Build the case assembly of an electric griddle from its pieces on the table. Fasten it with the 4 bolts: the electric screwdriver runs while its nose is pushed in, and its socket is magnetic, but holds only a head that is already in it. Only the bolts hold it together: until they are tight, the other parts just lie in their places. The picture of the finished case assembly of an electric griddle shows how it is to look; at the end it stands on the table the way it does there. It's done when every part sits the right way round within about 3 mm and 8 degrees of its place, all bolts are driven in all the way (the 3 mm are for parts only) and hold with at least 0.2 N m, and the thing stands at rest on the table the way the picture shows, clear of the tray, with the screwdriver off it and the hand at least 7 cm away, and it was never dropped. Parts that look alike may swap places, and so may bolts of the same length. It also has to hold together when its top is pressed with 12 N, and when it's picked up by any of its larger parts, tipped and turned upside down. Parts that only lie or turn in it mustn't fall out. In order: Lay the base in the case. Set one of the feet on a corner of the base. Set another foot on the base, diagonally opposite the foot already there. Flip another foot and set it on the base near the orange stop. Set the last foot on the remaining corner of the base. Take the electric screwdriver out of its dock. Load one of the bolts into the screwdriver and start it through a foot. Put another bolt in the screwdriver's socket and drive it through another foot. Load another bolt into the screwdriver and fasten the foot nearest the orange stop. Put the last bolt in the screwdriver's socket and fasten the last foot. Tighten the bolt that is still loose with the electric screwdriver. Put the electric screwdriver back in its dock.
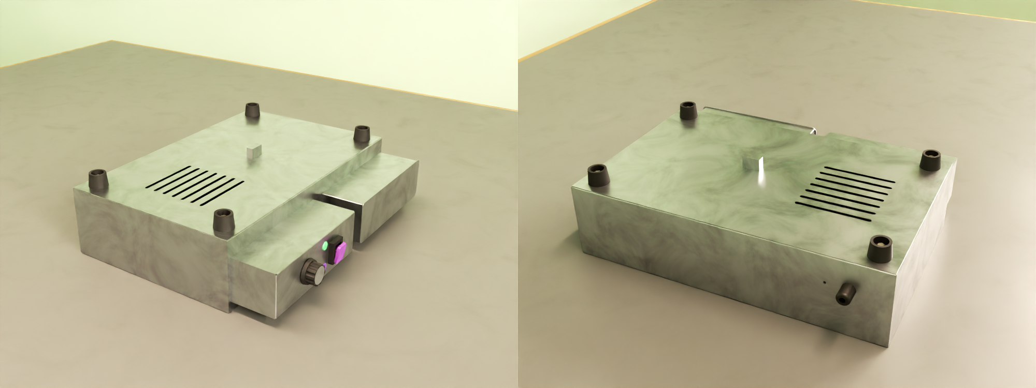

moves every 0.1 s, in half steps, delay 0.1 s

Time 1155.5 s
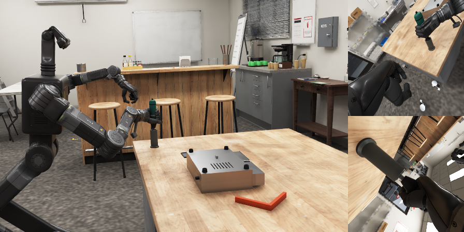C510 R487592750598510516482515597000t537565602i519534573m505533572r491528569l479527568e430598646 L434581810499600500406499533004t517467607i518439608m506457574r490460566l479461559e337545824

R498508498
R498508498
R498508498m500512483r497515486
R500506498
R499506496
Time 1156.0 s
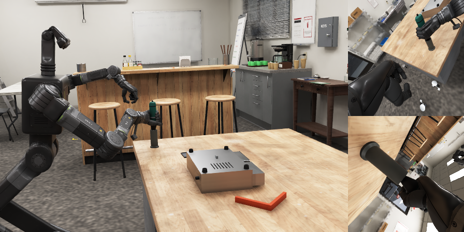C510 R487595750598510516482515597000t537565602i519534573m505533572r491528569l479528568e429600646 L434581810499600500406499533004t517467607i518439608m506457574r490460566l479461559e337545824

R497506497
R497506497r498515486
R498506498
R497506497
R500496498
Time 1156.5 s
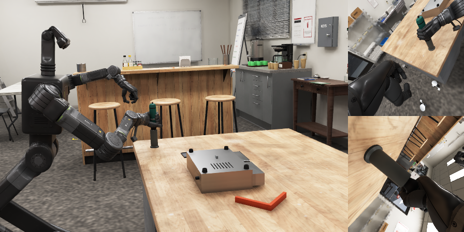C510 R486597750598510516482515597000t537565602i519534573m505533572r491528569l479528568e428601646 L434581810499600500406499533004t517467607i518439608m506457574r490460566l479461559e337545824

R500494498r499515486
hold
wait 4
Rl498513478
R500496498500500500500t498500500i501506492m500507492r499509491l498509487
Rt499493507i501502506m500503499r499508492
